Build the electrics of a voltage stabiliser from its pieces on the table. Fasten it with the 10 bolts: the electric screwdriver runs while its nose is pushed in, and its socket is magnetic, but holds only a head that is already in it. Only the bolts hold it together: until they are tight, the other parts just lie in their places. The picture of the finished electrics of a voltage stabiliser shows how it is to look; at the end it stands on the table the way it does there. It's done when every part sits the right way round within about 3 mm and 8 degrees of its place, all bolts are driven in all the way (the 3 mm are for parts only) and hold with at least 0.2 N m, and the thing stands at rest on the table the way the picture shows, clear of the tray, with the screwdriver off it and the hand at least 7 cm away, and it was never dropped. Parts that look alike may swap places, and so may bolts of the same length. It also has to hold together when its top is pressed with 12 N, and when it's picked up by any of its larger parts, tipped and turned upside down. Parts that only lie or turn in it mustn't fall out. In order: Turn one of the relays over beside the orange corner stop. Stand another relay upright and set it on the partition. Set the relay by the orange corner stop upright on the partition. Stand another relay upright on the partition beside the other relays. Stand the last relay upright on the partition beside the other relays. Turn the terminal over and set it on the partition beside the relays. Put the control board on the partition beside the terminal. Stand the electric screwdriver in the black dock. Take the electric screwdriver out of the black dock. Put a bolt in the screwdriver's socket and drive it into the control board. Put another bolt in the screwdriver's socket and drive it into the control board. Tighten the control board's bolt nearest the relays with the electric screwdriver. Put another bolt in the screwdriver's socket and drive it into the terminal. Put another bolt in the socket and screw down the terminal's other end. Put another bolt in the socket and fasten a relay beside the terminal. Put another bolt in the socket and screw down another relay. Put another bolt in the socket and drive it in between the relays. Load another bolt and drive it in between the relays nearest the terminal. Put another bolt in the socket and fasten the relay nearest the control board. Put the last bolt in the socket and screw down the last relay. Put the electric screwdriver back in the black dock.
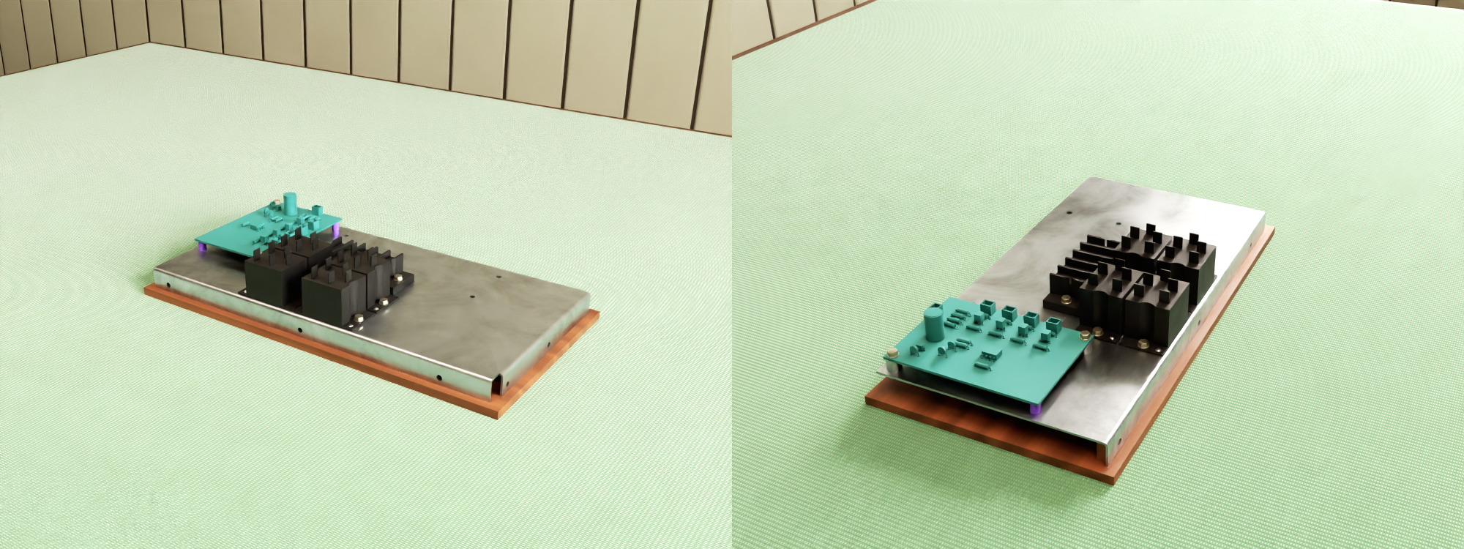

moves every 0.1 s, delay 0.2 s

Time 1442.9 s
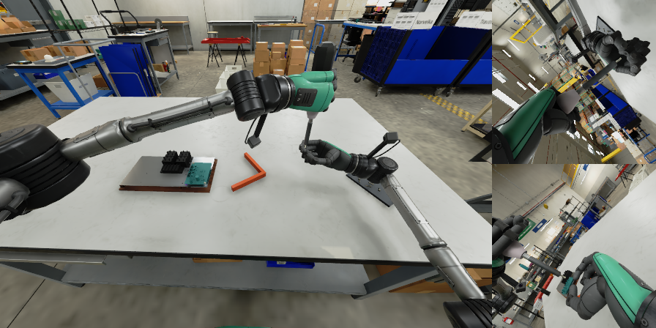C543 R544575343405492470470500595003t517534606i518560608m507544574r490540566l479539559e597588251 L547536356542506591410491542000t516438616i522453618m504468616r490463574l477464572e427539295 E502529

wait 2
Rt501499500i500501500 L499499499
R507500502500499499500 L492500500499499501500
R517501505501499498500 L482502501498497501500
R526501506503497493500 L471504502498495501500
R532502504504494488500 L464506502499493501500
R534502501506492485500 L457507502499491501500
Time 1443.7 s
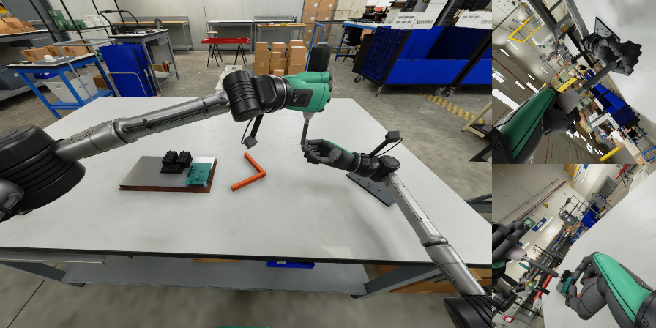C543 R547576344405494469469500595004t518533606i518561608m507544574r490540566l479539559e598587252 L543536356540506592409490540000t516438616i522453618m504468616r490463574l477464572e424540294 E502529

R532502498507492484500 L452508503499490501500
R530503497507491483500 L449507504498489502500
R529503497507491483500 L448507505498487502500
R527503497508491484500 L449508505498487502500
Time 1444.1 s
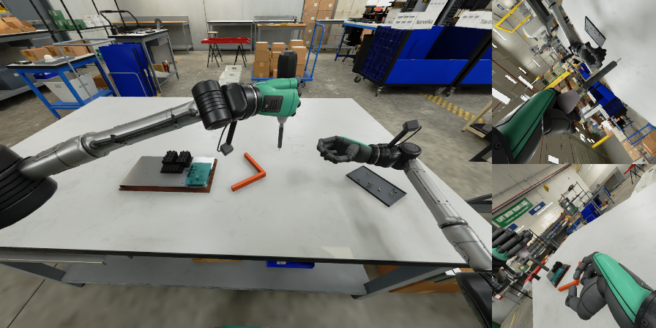C543 R561578344409514461460500592004t518533606i518561608m507544574r490540566l479539559e602578259 L526540358529507595405490530000t516438616i522453618m504468616r490463574l477464572e413545288 E502529

R526504497509492485500 L449509504498487501500
R524504497509492485500 L450508505499486501500
R524503496509491485500 L450507506498486502500
R524503496510491485500 L449507506498486502500
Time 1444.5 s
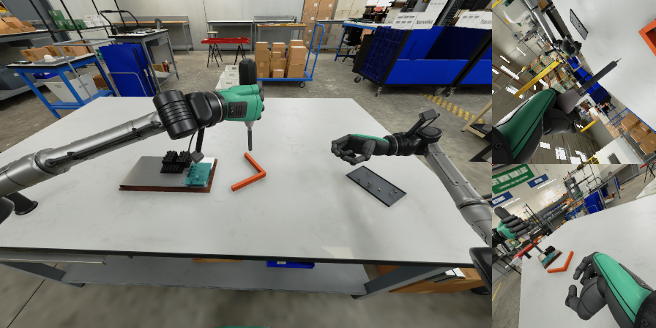C543 R573581343421539453449501586004t518533606i518561608m507544574r490540566l479539559e605569265 L504543360512509599402488513000t516438616i522453618m504468616r490463574l477464572e401547279 E502529

R524503496511491486500 L447508506498486501500
R524503495511492486500 L447508505498486501500
R524502495511492486500 L448507504498487501500
R524503495511491486500 L450507503498488501500
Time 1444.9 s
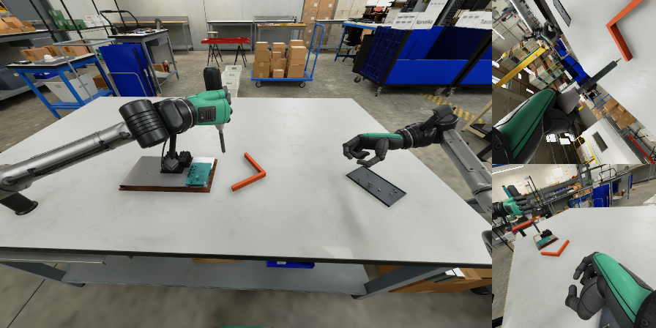C543 R584583341437561451439501579004t518533606i518561608m507544574r490540566l479539559e606562268 L482547363492511599401486493000t516438616i522453618m504468616r490463574l477464571e392548270 E502529

R524503495512491487500 L451506504498488501500
R524503495512492488500 L454506505498489501500
R524503495513492488500e512493491 L458507504498491501500
R525504495513492488500 L464508503499493500500
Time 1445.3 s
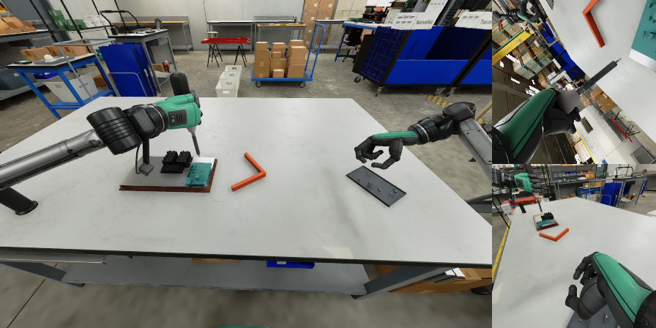C543 R595586339457579456430502571004t518533606i518561608m507544574r490540566l479539559e609558267 L460551365474512596404484476000t516438616i522453618m504468616r490463574l477464571e385546260 E502529

R525505494513491489500 L471509501499495500500
R526506493513491489500 L482512500499497500500
R527506494514492489500 L492513501
R528507493514492490500 L498510500
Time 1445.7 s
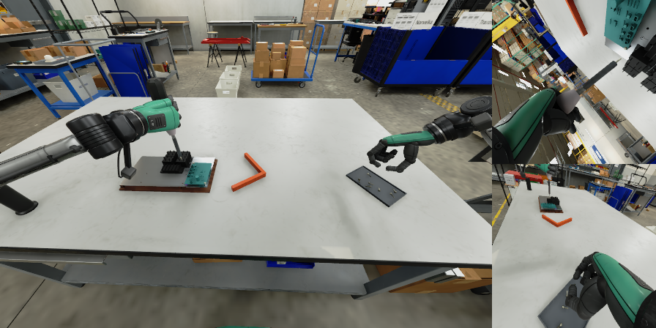C543 R606588338476592468422502563004t518533606i518561608m507544574r490540566l479539559e614556263 L444555367465513593407483467000t516438616i522453618m504468616r490463574l477464571e381545254 E502529

R529509493514492491500
R524513494513492492500
R518519495512493493500
R509521497509495495500
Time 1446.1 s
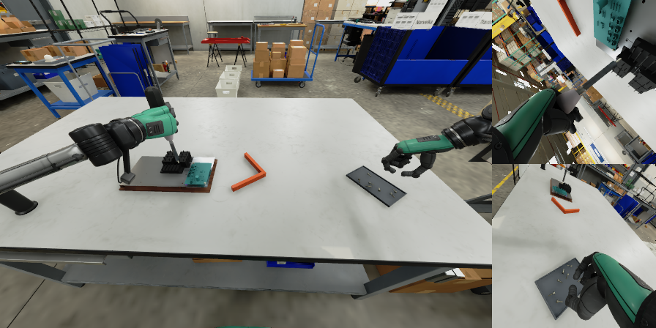C543 R617591336492598483416502554004t518533606i518561608m507544574r490540566l479539559e619556256 L441559367463513592408483466000t516438616i522453618m504468616r490463574l477464571e381546252 E502529

R504518498
R500511499
R500505499500500500500
hold
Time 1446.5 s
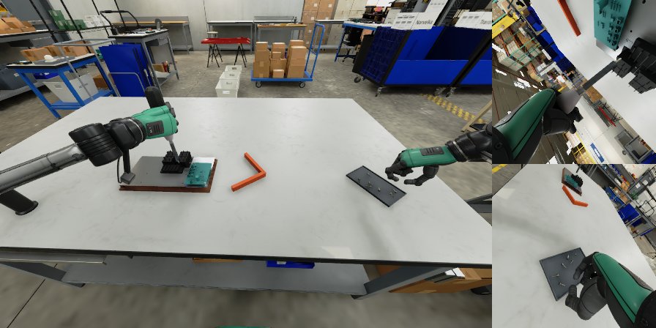C543 R624600335502600498412503547004t518533606i518561608m507544574r490540566l479539559e621558250 L441559367463513592408483466000t516438616i522453618m504468616r490463574l477464571e381546253 E502529

hold
hold
L500499500499500499500
hold
hold
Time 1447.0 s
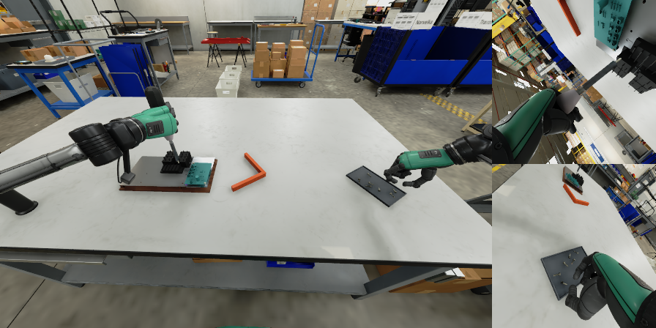C543 R624601335502600498412503547004t518533606i518561608m507544574r490540566l479539559e621559250 L441559367463513592408483466000t516438616i522453618m504468616r490463574l477464571e381546253 E502529

hold
hold
hold
hold
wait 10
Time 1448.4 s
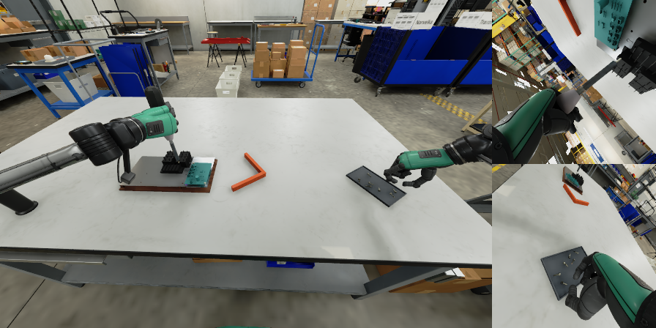C543 R624601335502600498412503547004t518533606i518561608m507544574r490540566l479539559e621558250 L441559367464514592408483466000t516438616i522453618m504468616r490463574l477464571e381546253 E502529

hold
hold
hold
hold
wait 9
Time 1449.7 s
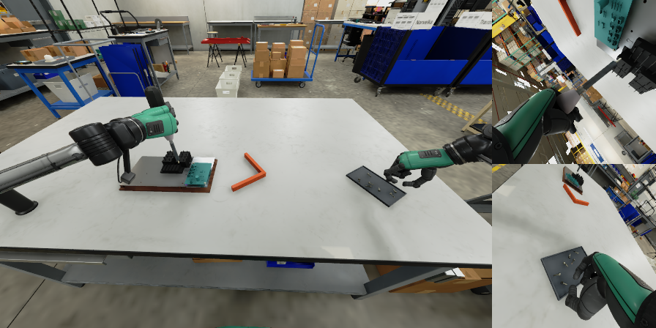C543 R624601335502600498412503547004t518533606i518561608m507544574r490540566l479539559e621558250 L441559367464514592408483466000t516438616i522453618m504468616r490463574l477464571e381546253 E502529

hold
hold
hold
hold
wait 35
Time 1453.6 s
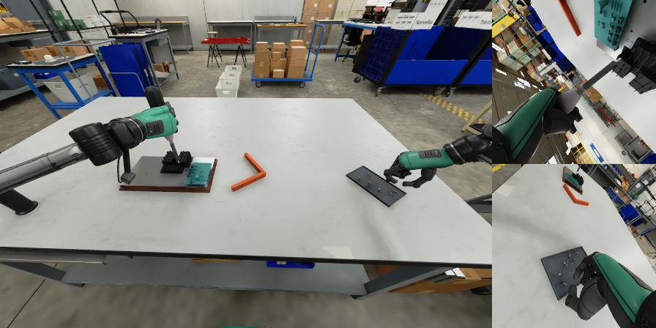C543 R624601335502600498412503547004t518533606i518561608m507544574r490540566l479539559e621558250 L441559367464514592408483466000t516438616i522453618m504468616r490463574l477464571e381546253 E502529

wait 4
L501500498500500499500
L501501497501500499500
L501503497502500499500
L501504498
L501504499
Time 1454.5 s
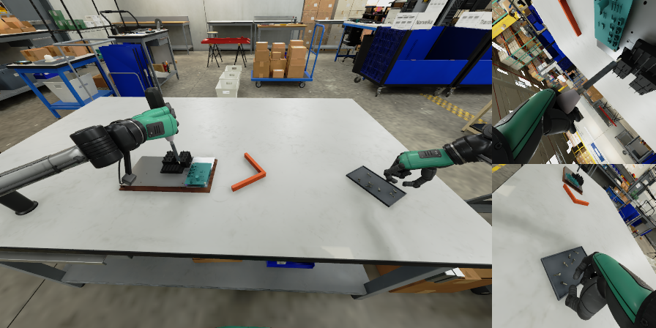C543 R624601335502600498412503547004t518533606i518561608m507544574r490540566l479539559e621558250 L442559367464512592407484466000t516438616i522453618m504468616r490463574l477464571e381546252 E502529

L500504499
L500504499
L500504499
L500504499
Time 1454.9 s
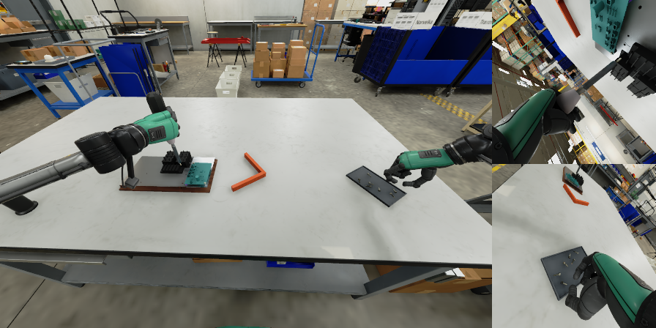C543 R624601335502600498412503547004t518533606i518561608m507544574r490540566l479539559e621558250 L442562366464511592407485465000t516438616i522453618m504468616r490463574l477464571e381547252 E502529

L500504499
L500504499
L499505500499500499500
L498504500
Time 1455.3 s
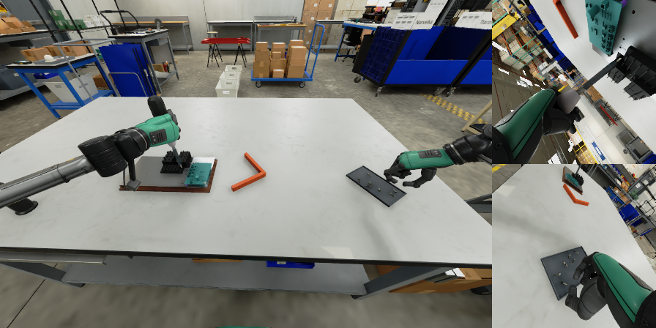C543 R624601335502600498412503547004t518533606i518561608m507544574r490540566l479539559e621558250 L442564366464511592407485465000t516438616i522453618m504468616r490463574l477464571e381548252 E502529

L499503499
L500502499
hold
hold
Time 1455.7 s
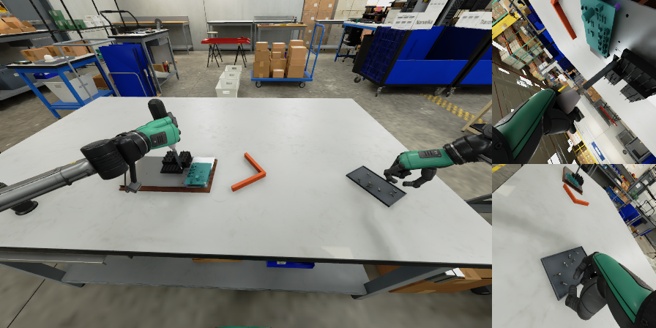C543 R624601335502600498412503547004t518533606i518561608m507544574r490540566l479539559e621558250 L441566367464512592407485465000t516438616i522453618m504468616r490463574l477464571e381549251 E502529

L500500499
hold
L500500499
hold
hold
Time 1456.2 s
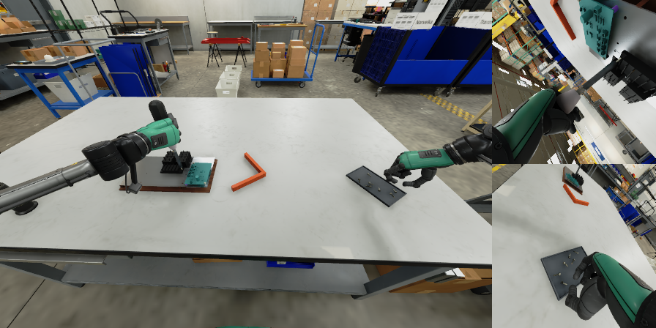C543 R624601335502600498412503547004t518533606i518561608m507544574r490540566l479539559e621559250 L441567367464512592407485465000t516438616i522453618m504468616r490463574l477464571e381549251 E502529

L500500499
hold
L500501500
L500502500
L500499499
Lt509489493
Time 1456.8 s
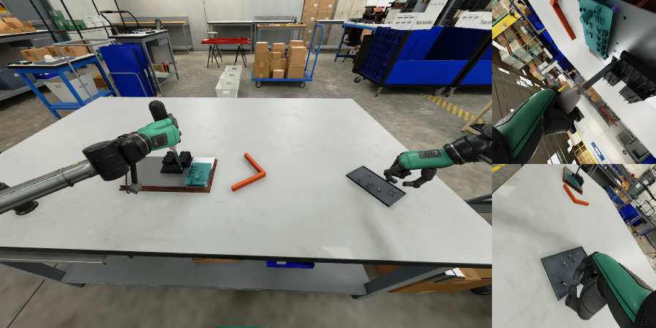C543 R624601335502600498412503547004t518533606i518561608m507544574r490540566l479539559e621559250 L441567367464512592407485465000t516438616i522453618m504468616r490463574l477464571e381549252 E502529

hold
hold
hold
hold
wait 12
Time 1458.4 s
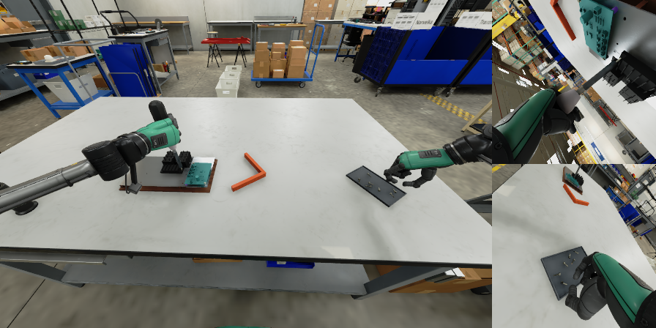C543 R624601335502600498412503547004t518533606i518561608m507544574r490540566l479539559e621559250 L441567367464512592407485465000t516438616i522453618m504468616r490463574l477464571e381549251 E502529

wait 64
L499499500
hold
L498499500
hold
L499500499
hold
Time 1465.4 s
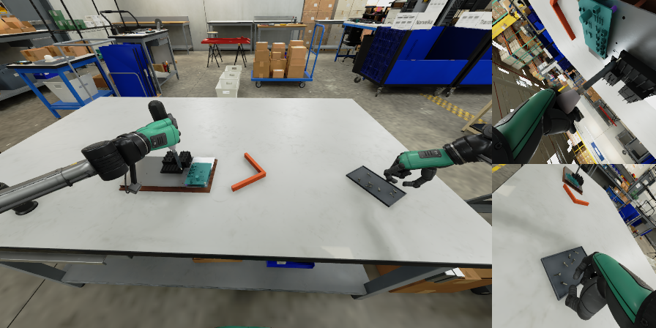C543 R624601335502600498412503547004t518533606i518561608m507544574r490540566l479539559e621558250 L441567367464512592407485465000t516438616i522453618m504468616r490463574l477464571e381549251 E502529

L501500499
hold
L501500499
L501500499
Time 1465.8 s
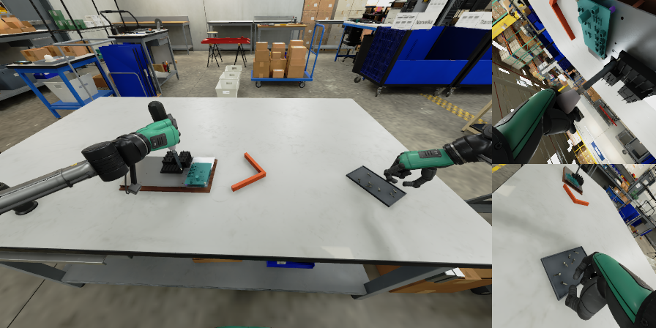C543 R624601335502600498412503547004t518533606i518561608m507544574r490540566l479539559e621558250 L441567367464512592407485465000t516438616i522453618m504468616r490463574l477464571e381549251 E502529

L501500500
L500500501
hold
L499500500
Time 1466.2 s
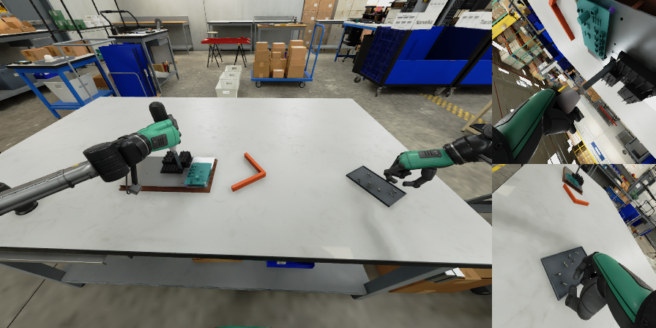C543 R624601335502600498412503547004t518533606i518561608m507544574r490540566l479539559e621559250 L441568367464512592407485465000t516438616i522453618m504468616r490463574l477464571e381549251 E502529

L499500499
L499500499
L500500499
hold
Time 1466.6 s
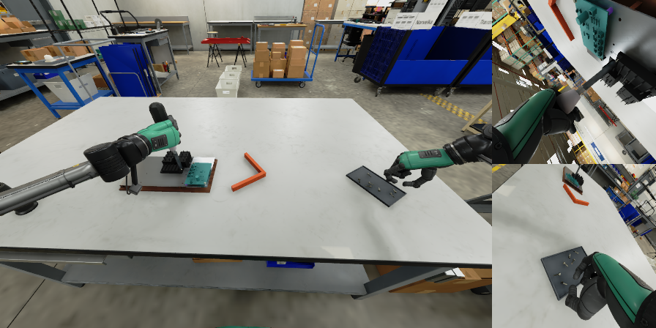C543 R624601335502600498412503547004t518533606i518561608m507544574r490540566l479539559e621559250 L441568367464512592407485466000t516438616i522453618m504468616r490463574l477464571e381549251 E502529

L501500499
hold
hold
L500500499
hold
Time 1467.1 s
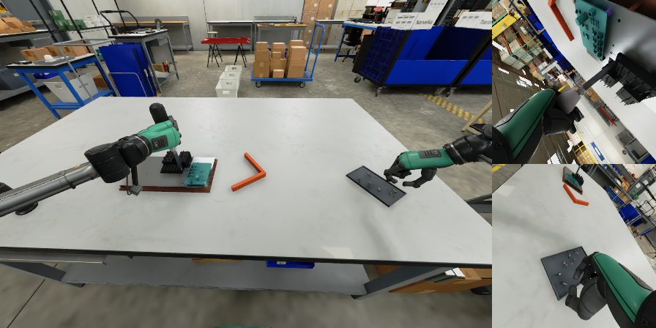C543 R624601335502600498412503547004t518533606i518561608m507544574r490540566l479539559e621559250 L441569367464512592407485465000t516438616i522453618m504468616r490463574l477464571e381550251 E502529

hold
Le504520496
hold
hold
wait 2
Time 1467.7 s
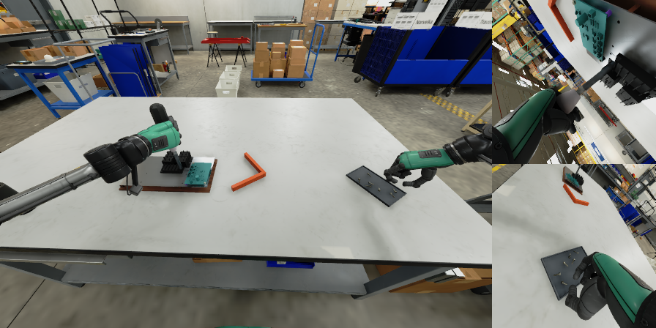C543 R624601335502600498412503547004t518533606i518561608m507544574r490540566l479539559e621559250 L441569367464512592407485466000t516438616i522453618m504468616r490463574l477464571e382555250 E502529

L500501500
L500504500
L500505499
L500505500
L500505500
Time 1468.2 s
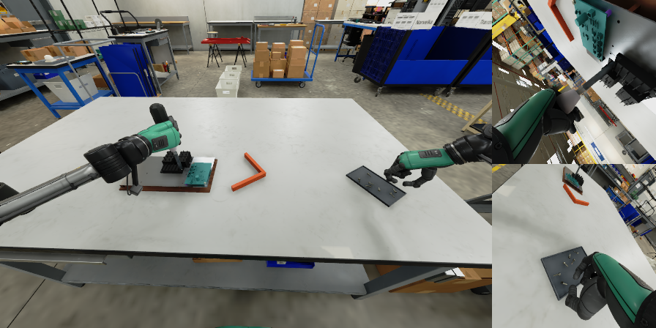C543 R624601335502600498412503547004t518533606i518561608m507544574r490540566l479539559e621559250 L441569367464512592407485466000t516438616i522453618m504468616r490463574l477464571e382555250 E502529

L500505500
L500505500
L500505500
hold
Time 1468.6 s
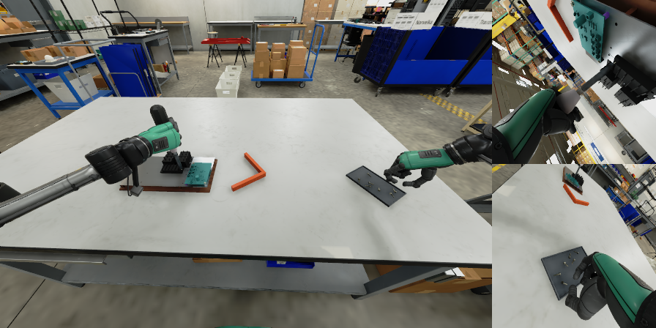C543 R624601335502600498412503547004t518533606i518561608m507544574r490540566l479539559e621559250 L441570367464513592407485466000t516438616i522453618m504468616r490463574l477464571e382555250 E502529

hold
hold
hold
hold
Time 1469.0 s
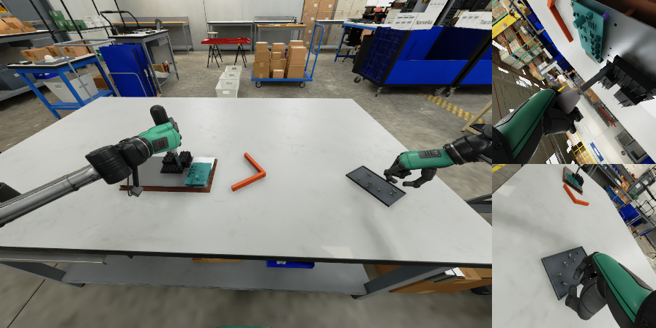C543 R624601335502600498412502547004t518533606i518561608m507544574r490540566l479539559e621559250 L441570367464513592407486466000t516438616i522453618m504468616r490463574l477464571e382555250 E502529

hold
L501504499
hold
L500504500
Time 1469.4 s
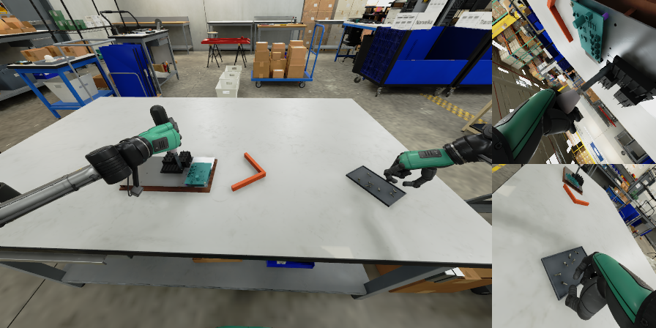C543 R624601335502600498412502547004t518533606i518561608m507544574r490540566l479539559e621559250 L441570367464513592407486466000t516438616i522453618m504468616r490463574l477464571e382555250 E502529

L500504500
hold
hold
L500505500
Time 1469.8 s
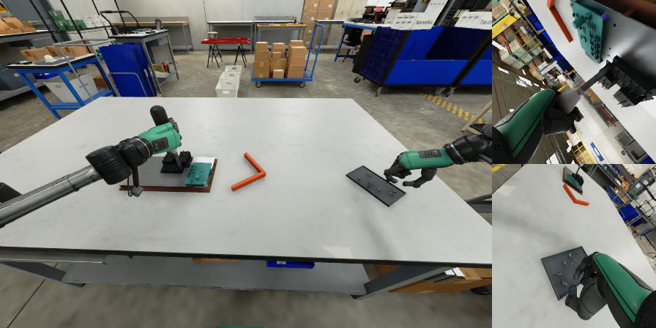C543 R624601335502600498412502547004t518533606i518561608m507544574r490540566l479539559e621559250 L441571367464513592407486466000t516438616i522453618m504468616r490463574l477464571e382555250 E502529

hold
hold
hold
hold
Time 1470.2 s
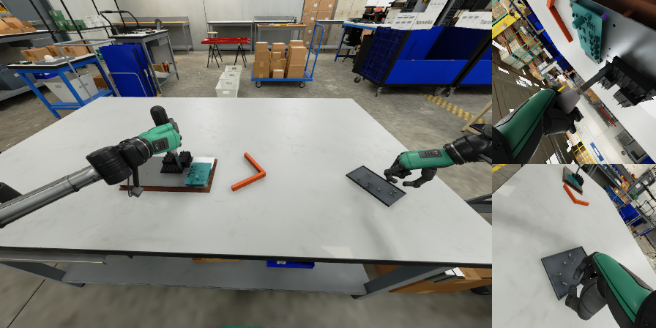C543 R624601335502600498412502547004t518533606i518561608m507544574r490540566l479539559e621559250 L441571367464513592407486466000t516438616i522453618m504468616r490463574l477464571e382555250 E502529

hold
hold
L501505500
hold
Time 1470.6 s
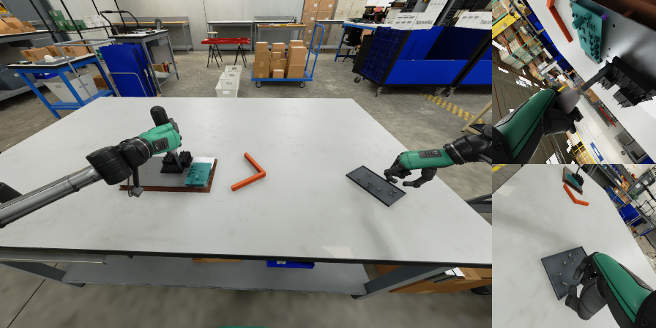C543 R624601335502600498412502547004t518533606i518561608m507544574r490540566l479539559e621559250 L441571367464513592407486465000t516438616i522453618m504468616r490463574l477464571e382555250 E502529

hold
hold
hold
hold
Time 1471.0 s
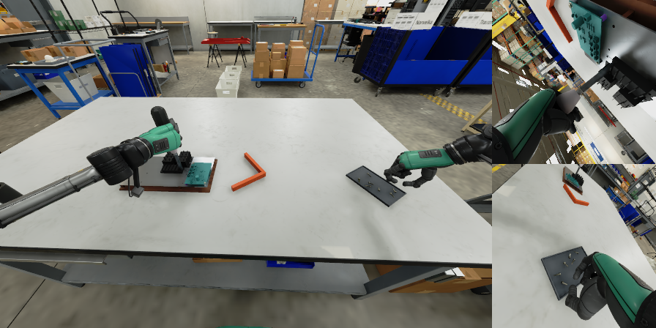C543 R624601335502600498412502547004t518533606i518561608m507544574r490540566l479539559e621559250 L441571367464513592407485466000t516438616i522453618m504468616r490463574l477464571e382556250 E502529

L500504499
hold
L500505500
hold
